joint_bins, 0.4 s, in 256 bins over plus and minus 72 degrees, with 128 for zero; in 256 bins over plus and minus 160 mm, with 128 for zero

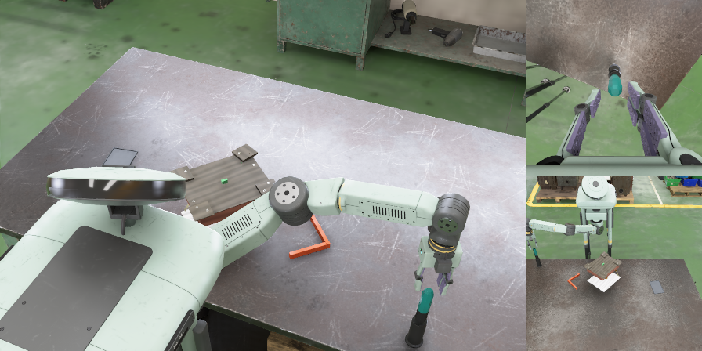R joints 37 114 95 54 67 100 -115, 488 -579 252, -1 0 -100, 39 -92 0, 44. Torso joints 615. Base. Camera -470 -560 1448, 67 29 -69, 39 -92 -1

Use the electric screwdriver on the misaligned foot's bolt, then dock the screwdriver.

126 125 129 133 129 124 127 94 128 128 128 128
